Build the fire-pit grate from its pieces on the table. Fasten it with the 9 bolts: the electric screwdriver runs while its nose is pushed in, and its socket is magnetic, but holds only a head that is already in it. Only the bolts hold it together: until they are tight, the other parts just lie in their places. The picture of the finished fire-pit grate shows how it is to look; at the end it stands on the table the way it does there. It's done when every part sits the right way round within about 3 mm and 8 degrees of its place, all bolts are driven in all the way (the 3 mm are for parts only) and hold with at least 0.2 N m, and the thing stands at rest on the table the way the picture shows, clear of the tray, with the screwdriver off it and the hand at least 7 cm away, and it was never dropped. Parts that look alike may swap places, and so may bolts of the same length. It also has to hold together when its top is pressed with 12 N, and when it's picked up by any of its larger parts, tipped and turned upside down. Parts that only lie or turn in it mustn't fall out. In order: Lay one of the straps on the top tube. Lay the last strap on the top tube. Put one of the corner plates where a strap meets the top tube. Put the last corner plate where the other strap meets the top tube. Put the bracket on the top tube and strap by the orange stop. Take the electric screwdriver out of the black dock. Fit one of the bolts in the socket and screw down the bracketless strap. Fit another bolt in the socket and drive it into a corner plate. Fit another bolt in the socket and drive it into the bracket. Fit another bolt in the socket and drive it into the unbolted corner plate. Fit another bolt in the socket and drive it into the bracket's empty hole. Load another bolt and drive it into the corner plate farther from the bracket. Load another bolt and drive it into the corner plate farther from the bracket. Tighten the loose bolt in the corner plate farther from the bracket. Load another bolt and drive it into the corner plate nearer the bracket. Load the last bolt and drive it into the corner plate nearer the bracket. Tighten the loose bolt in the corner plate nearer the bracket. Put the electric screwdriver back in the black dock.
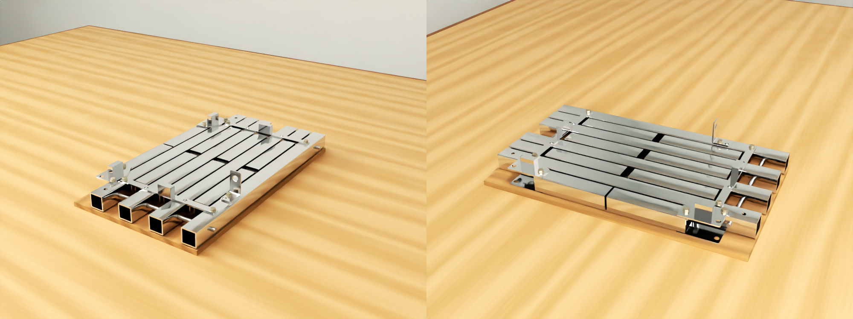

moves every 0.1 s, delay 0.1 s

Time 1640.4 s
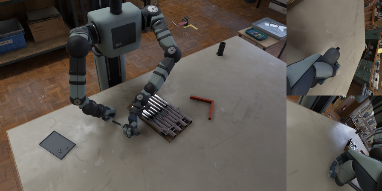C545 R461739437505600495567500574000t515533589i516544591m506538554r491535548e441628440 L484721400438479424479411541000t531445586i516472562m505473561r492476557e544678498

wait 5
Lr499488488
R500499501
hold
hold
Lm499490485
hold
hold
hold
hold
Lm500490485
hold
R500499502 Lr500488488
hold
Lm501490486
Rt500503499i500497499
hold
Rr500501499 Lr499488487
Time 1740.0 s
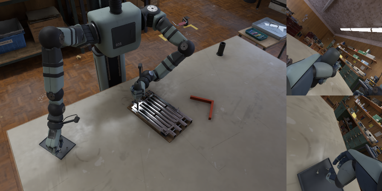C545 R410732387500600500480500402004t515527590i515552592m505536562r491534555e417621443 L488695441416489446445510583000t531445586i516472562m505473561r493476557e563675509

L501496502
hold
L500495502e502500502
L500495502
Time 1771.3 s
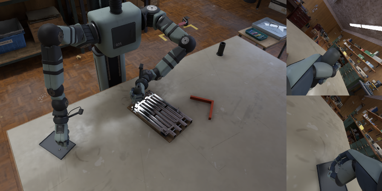C545 R419732396499600499514499401000t515533590i517544592m505537554r491536548e413619445 L488691425420483442445478581000t531445585i516472562m505473561r493476557e562667506

R519499520499470500500 L500521469522497520500
R518500519499470500500 L500525472522497520500r499488488
R518500518499470500500 L500528474522498520500
R517500518499470500500 L500530475521498519500
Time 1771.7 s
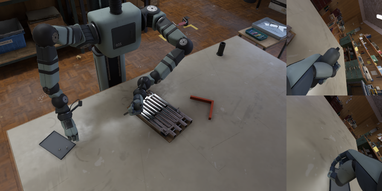C545 R428733405499600497559498419000t515533590i517544592m505537554r491536548e410620445 L488702410429479433457437565000t531445585i516472562m505473561r493476557e557672504

R517499518499470500500 L499530476519498518500
R517499518499470500500 L496529480517498516500
R516499518499470501500 L495529484514499514500
R516499518499470501500 L492524493510499510500
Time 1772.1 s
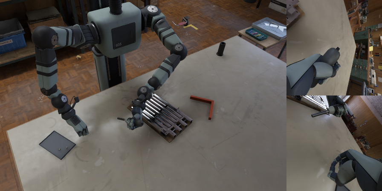C545 R435733412500600496588498452000t515533590i517544592m505537554r491536548e411621444 L486714400436479426475415546000t531445585i516472562m505473561r493476556e549679501

R517500518499470500500 L489517502506499505500
R517500517499470500500 L487509508503500502500i503491482
R516500518499470500500 L489505509
R517500518499471500500 L493501506501500500500r499488489
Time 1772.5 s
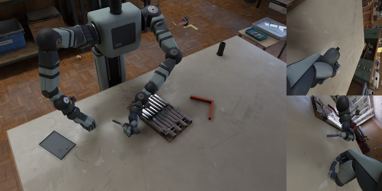C545 R442733418502600495600498494000t515533590i517544592m505537554r491536548e416623442 L482720402437480425479411541000t531445585i517472562m505473561r493476556e546683501

R517500518500471501500
R518501519500471501500 L500498502
R520500520499470500500
R519501521499472500500
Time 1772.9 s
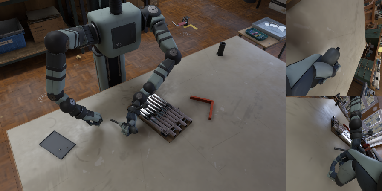C545 R450734426504600495593498536000t515533590i517544592m505537554r491536548e426624440 L481720402437480425479411541000t531445585i517472562m505473561r493476557e546683501

R519501520499474501500i500496497 Li502491482
R518502519500477501500
R518502518500480500500
R515504516500484500500i501496498
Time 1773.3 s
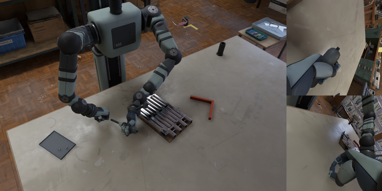C545 R457735433504600496578499563000t515533590i516544591m505537554r491536548e438625441 L481720402437480425479411541000t531445585i516472562m505473561r493476557e546683501

R512506514499488500500
R507508510499493500500
R504509505500497500500
R501507501500499500500
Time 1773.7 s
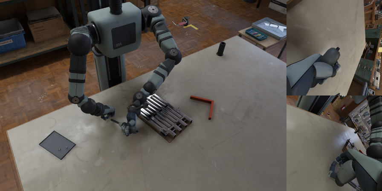C545 R461738437505600495567500574000t515533590i516543592m505537554r491536548e443628440 L481720402437480425479411541000t531445585i516472562m505473561r493476557e546683500

hold
hold
hold
Li501491482
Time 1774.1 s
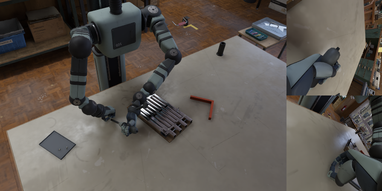C545 R461739437505600496567500574000t515533590i516543592m505537554r491536548e443629440 L481720402437480425479411541000t531445585i516472562m505473561r493476557e546683500

hold
hold
hold
hold
hold
hold
hold
hold
Li502491482
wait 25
Li503491482
hold
hold
hold
hold
hold
hold
Li502491482
hold
hold
hold
hold
hold
hold
hold
hold
hold
hold
Li501491483
hold
hold
hold
hold
hold
hold
hold
hold
hold
hold
Li502492482
hold
hold
hold
hold
hold
hold
hold
hold
Lr498488489
hold
hold
hold
hold
hold
Lr499488489
hold
hold
hold
hold
hold
Lr499488489
hold
hold
hold
hold
hold
L500499502
L498502504
L496505507
L494504508
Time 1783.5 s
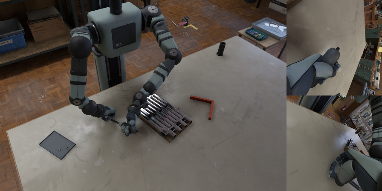C545 R461739437505600496567500574000t515533590i516543592m505537554r491536548e443629440 L481721403437480425479411541000t531445585i516472562m505473561r493476557e546684501

R500498502 L495502507
L495501506
L495501506
L496501506i503491483
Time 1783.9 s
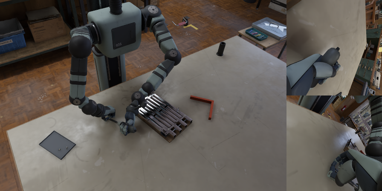C545 R461739437505600496567500574000t515533590i516543592m505537554r491536548e443629440 L479723405437480425479411541000t531445585i516472562m505473561r493476557e545685501

L496501506r499488489
L495501506
L494501507
L493500507
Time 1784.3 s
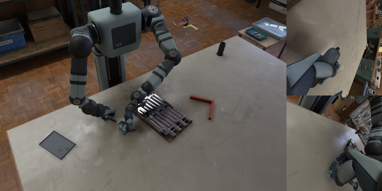C545 R461739438505600496567500574000t516533590i516543592m505537554r491536548e443629440 L478723406437480425479411541000t531445585i517472562m505473561r493476557e545685501

R501500500 L495499506i502492482r499488489e499506502
L495499505
L496499505
L496501505
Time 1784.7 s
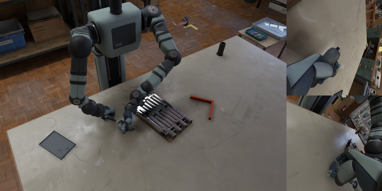C545 R461739438505600496567500574000t516533590i516543592m505537554r491536548e443629440 L477723407437480425479411541000t531445585i517472562m505473561r493476557e546686502

L497503504
L497504504
Li501492482
L496503504
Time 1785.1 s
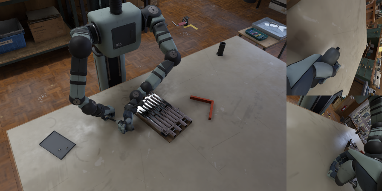C545 R461739438505600496567500574000t516533590i516543591m505537554r491536548e443629440 L477723407437480425479411541000t531445585i517472562m505473561r493476557e545686502

L497502504
Rt499504498 L499501502
Rt499504498 L502500500
Rt499502499i500499499m500500501r500499501 L504500498m499490485
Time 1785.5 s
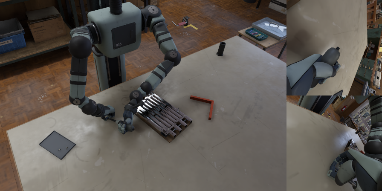C545 R461739438505600496567500574000t516534590i517542591m505537554r491536548e443629440 L477723407437480425480411540000t531445585i516472562m505473561r493476557e545686502

Rt499498500i499503500m500500505r500499504 L506499497
Rt499496500i499506501m500499508 L509496494
R500499501t499495500i499507501r500499505 L513494491
Rr500499505 L513492490
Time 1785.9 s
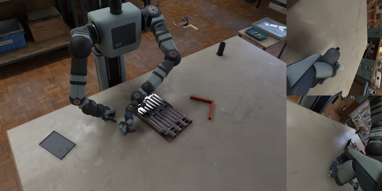C545 R461739437505600496567500574000t515532590i516546591m505536559r492535551e443629440 L480723404437481425479411540000t531445585i516472562m504473561r493476557e546685501

Rm500500502 L512492491
L508494495
hold
L500498501500500500500m500490485r498488489
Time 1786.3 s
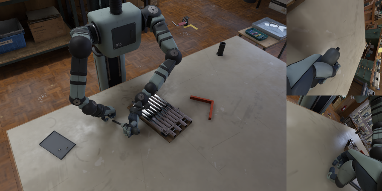C545 R461739437505600496567500574001t514529590i515550592m505536562r492534555e443629440 L484721401437480425479411541000t531445585i516472562m504473561r493476557e546684501

hold
hold
Lm501490485
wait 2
Ri500499500
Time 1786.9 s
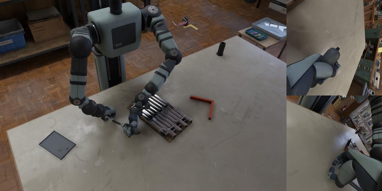C545 R461739437505600496567500574001t514529590i515549592m505536562r492534555e443629440 L484721401437480425479411541000t531445585i516472562m505473561r492476557e546684501

hold
hold
Li502492482r499488488
hold
hold
hold
Lr499488489
Ri500501500
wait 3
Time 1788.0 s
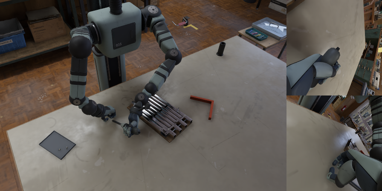C545 R461739437505600496567500574001t514529590i515550592m505536562r492534555e443629440 L484721401437480425479411541000t531445585i516472562m505473561r493476557e546684501

Lm500490485
hold
hold
hold
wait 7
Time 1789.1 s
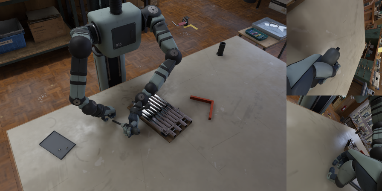C545 R461739437505600496567500574001t514529590i515550592m505536562r492534555e443629440 L484721401437480425479411541000t531445585i516472562m505473561r493476557e546684501

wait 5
Lm499490485
hold
hold
hold
hold
Lm500490485
